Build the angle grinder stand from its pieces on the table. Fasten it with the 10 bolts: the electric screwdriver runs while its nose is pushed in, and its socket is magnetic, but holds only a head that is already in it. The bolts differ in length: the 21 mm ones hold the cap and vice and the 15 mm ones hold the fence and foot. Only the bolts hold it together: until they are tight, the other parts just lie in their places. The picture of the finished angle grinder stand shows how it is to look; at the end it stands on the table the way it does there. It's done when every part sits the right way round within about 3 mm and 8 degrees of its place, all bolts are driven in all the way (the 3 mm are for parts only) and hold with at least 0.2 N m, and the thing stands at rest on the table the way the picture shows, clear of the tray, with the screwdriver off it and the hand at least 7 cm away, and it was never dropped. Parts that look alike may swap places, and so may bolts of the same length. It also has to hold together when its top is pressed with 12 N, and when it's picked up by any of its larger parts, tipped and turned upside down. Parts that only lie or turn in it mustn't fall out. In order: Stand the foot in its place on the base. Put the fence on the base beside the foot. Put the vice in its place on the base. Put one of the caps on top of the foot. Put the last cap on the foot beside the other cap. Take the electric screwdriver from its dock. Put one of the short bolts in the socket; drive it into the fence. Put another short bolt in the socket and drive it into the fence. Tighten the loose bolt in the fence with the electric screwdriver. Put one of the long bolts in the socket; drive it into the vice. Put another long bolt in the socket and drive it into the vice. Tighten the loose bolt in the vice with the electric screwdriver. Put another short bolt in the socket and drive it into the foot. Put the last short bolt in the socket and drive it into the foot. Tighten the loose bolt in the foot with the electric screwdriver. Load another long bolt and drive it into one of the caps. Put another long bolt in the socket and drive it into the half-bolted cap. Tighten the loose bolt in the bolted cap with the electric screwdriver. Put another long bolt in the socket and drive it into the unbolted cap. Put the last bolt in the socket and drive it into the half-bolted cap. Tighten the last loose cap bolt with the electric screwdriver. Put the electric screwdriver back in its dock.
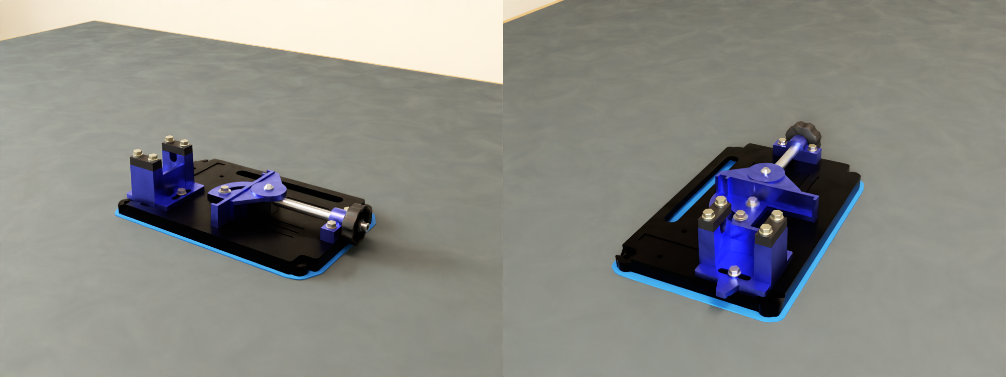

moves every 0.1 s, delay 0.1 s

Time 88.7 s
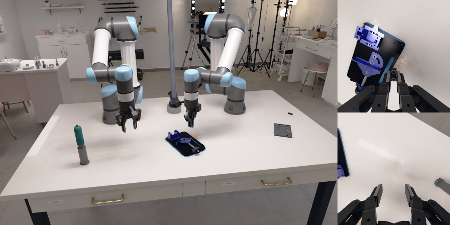C526 R450658532501600500415501448050 L527674570501600500558500582012

L464500501500524501500
L473506501500518501500
L484511501500511501500
L493514501500505501500
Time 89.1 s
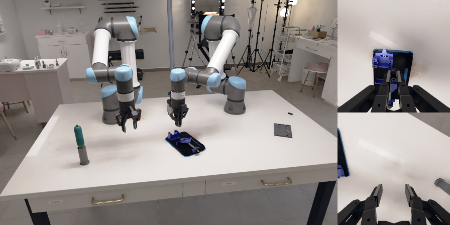C526 R450658532501600500415501448050 L510674571501600500584499554012

L498512500
L500507499
L500503499
hold
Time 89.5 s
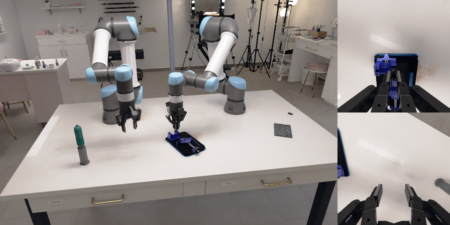C526 R450658532501600500415501448050 L509678571500600500586500552012

hold
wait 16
L500501500
L500503500
L500504500
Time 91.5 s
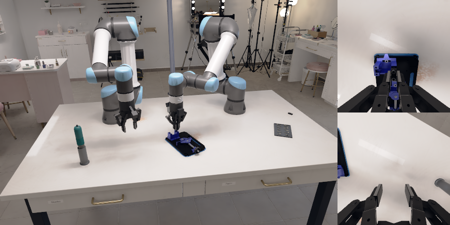C526 R450658532501600500415501448050 L509679571500600500586500552012

L500504500
L500504500
L500504500
L501504500
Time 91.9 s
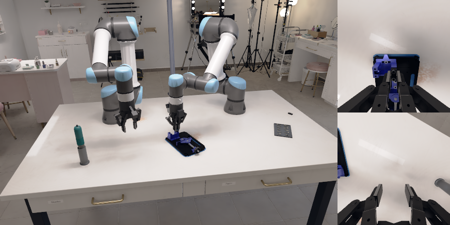C526 R450658532501600500415501448050 L509681571500600500586500552012

L501503500
L500503501
L500500500
hold
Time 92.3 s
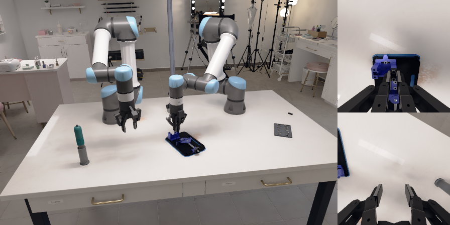C526 R450658532501600500415501448050 L509681571500600500586500552012

hold
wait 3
L500500500500500500514
L500500500500500500510
hold
